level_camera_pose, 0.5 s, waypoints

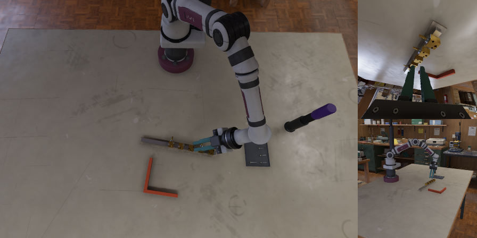R 77 703 115, -64 77 -3, 15 8 -98, 13. Camera 781, 1 95 30, 100 -1 0
R519676279436577497515508402013

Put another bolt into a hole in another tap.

R532676276445580477562520424014
